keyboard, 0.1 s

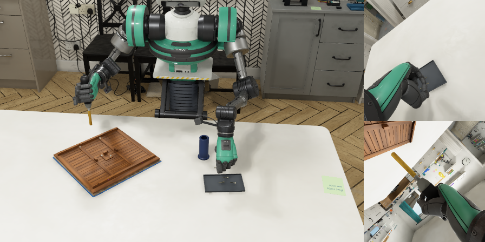R -423 743 1349, -91 4 -41, 40 24 -88, 0, tips 36 65 102, 20 37 70, 5 35 70, -9 29 69, -21 28 68. L 136 982 1217, -7 98 20, -5 -20 98, 0, tips 18 -39 106, 19 -52 108, 7 -45 63, -11 -42 57, -22 -41 52. Base. Camera 1027, 0 53 85, 100 0 0

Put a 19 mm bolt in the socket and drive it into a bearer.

L> d2 s1 q2
